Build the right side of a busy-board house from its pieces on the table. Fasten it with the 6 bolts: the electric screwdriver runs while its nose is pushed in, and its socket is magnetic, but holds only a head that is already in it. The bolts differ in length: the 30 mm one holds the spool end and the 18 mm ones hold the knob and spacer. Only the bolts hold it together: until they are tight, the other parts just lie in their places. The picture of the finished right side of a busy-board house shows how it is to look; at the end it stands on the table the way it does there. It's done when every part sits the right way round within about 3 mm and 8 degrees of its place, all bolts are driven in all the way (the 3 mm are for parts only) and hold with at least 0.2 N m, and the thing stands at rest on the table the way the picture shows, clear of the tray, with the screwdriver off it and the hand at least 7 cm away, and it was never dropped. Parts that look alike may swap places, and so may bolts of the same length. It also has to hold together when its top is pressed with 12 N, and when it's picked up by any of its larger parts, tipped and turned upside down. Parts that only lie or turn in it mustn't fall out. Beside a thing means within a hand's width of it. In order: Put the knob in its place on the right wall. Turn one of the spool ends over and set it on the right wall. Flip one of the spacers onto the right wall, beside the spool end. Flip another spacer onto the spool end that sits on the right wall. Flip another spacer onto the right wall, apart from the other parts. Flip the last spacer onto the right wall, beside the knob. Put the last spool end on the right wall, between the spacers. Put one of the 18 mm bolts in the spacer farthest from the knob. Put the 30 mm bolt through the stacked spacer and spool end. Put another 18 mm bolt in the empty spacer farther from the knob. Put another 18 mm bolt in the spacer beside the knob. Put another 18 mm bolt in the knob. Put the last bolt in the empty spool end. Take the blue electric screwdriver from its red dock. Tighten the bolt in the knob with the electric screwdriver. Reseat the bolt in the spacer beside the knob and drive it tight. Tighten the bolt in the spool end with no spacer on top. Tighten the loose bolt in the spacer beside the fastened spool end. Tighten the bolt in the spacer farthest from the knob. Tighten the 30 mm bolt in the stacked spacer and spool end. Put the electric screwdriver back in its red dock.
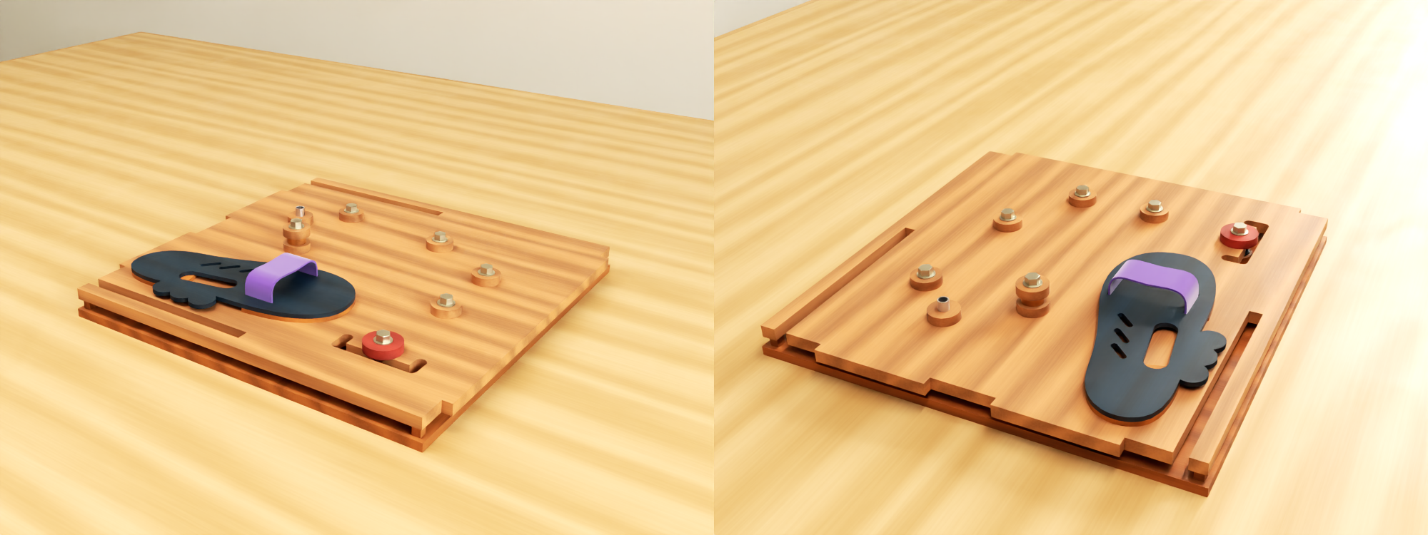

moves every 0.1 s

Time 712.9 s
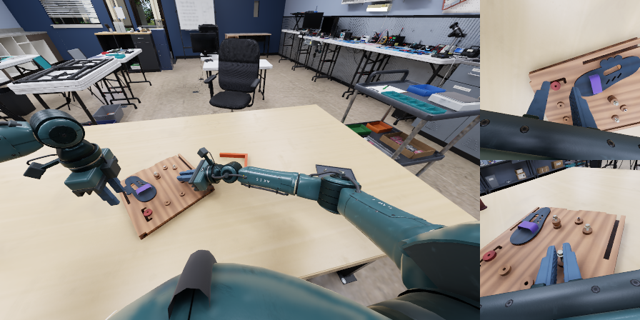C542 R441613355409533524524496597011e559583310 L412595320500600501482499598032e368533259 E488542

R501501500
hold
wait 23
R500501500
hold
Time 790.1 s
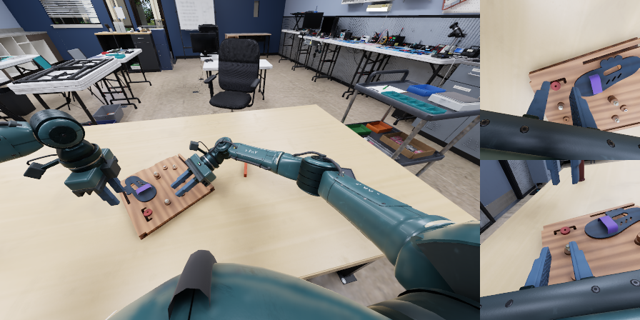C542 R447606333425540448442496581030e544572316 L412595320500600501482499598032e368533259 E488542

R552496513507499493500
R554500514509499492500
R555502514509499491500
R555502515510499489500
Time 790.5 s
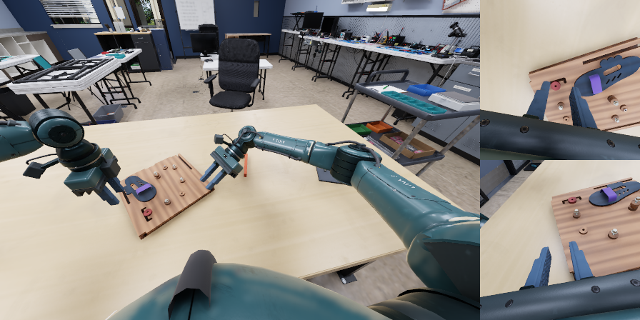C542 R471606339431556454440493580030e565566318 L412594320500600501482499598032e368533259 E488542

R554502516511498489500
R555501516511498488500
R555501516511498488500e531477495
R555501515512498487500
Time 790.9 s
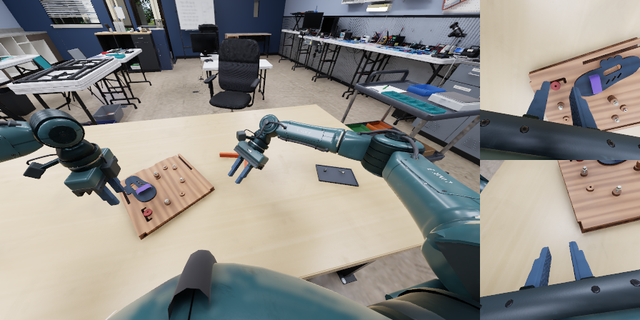C542 R496607345444575463437491577030e579557316 L412595320500600501482499598032e368533259 E488542

R555501515512498487500
R556502515512498486500
R556502516512498486500
R555501514512498486500
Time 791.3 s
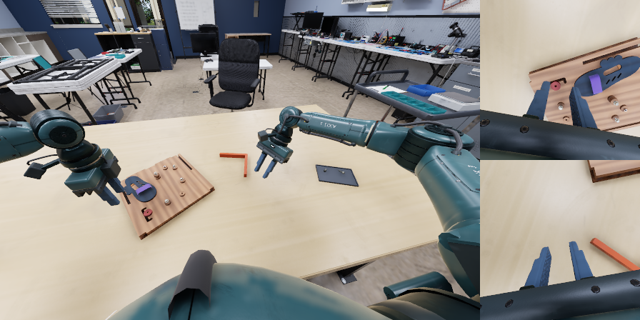C542 R520607351462590477433491574030e591550311 L412595320500600501482499598032e368533259 E488542

R555502513511498486500
R556502513511498487500
R556502514511498487500e521488485
R556502514510497487500
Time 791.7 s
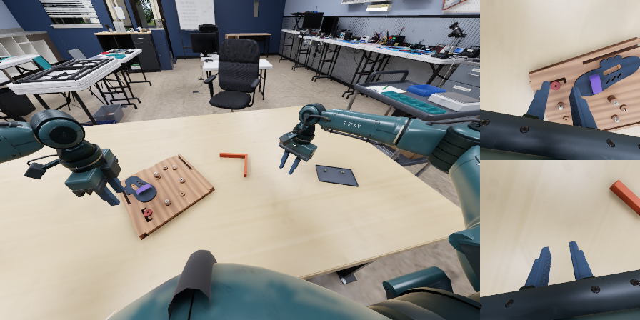C542 R545608356482598492429493570030e601546304 L412595320500600501482499598032e368533259 E488542

R555501515510498487500
R556502515509498488500
R556501515508498489500
R556502515508498490500
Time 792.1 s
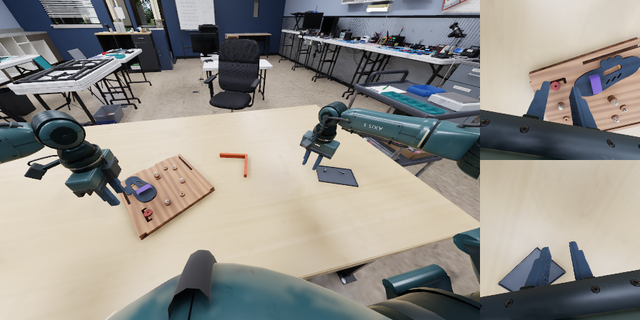C542 R566609362498600503426496568030e608544298 L412595320500600501482499598032e368533259 E488542

R554504514507499491500
R548507512505499492500
R538510510504499494500
R521512506
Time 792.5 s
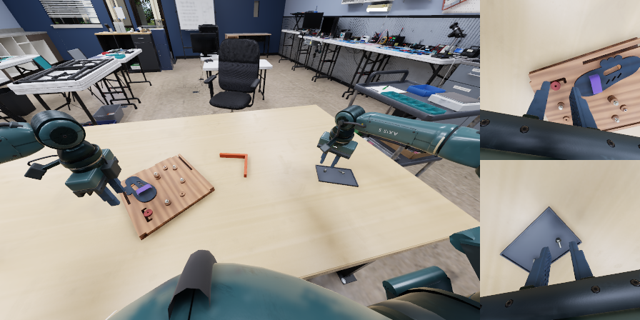C542 R588612367510599511425500566030e612544293 L412595320500600501482499598032e368533259 E488542

R508512502501500498500
R501508501
hold
hold
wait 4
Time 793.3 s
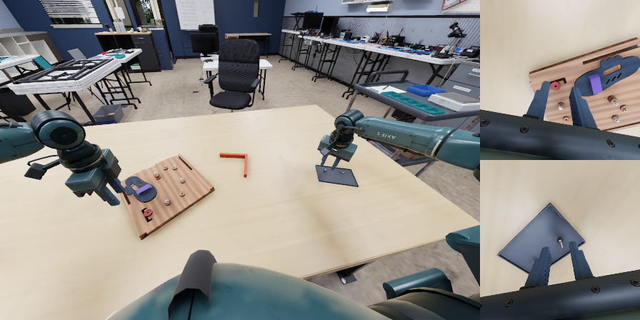C542 R589615367511599512425500566030e612545293 L412595320500600501482499598032e368533259 E488542

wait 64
R500500500500500500491
R500503500
R499508500
R499513500
R499516499500501500500
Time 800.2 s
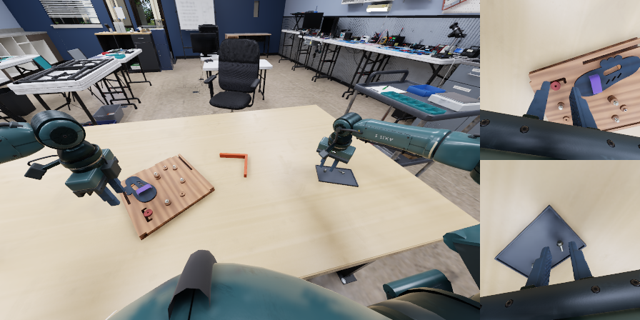C542 R589618367511599512425500566024e611546294 L412595320500600501482499598032e368533259 E488542

R499515499
R499512500
R499507501
hold
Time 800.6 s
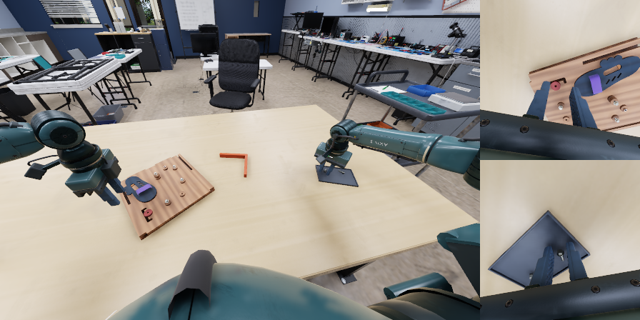C542 R589624367511599511425501567021e610548294 L412595320500600501482499598032e368533259 E488542

R500501500
R501501500500500501479
Re500496500
R500500500500500500500
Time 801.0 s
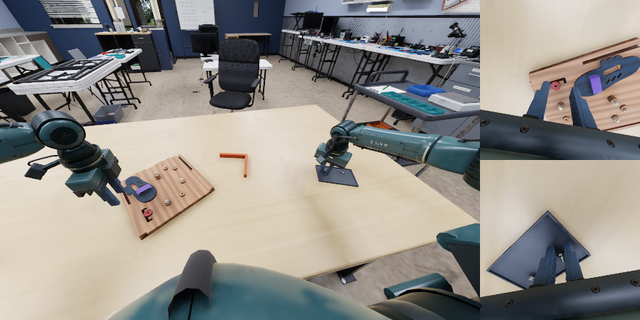C542 R589624367510599511425500567014e610547294 L412595320500600501482499598032e368533259 E488542

hold
hold
hold
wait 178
R500496500
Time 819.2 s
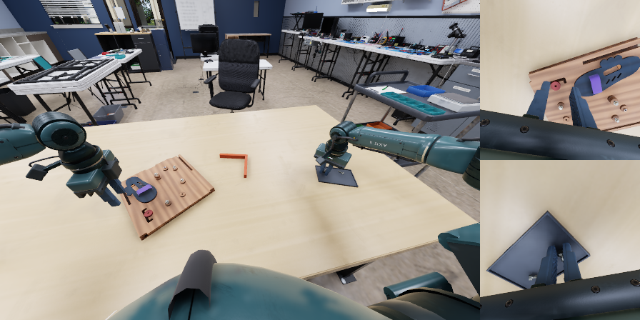C542 R589625367510599512425500566011e610548295 L412596320500600501482499598032e368534259 E488542

R500488500
R498477500
R493466499500501503500
R483461497499502505500
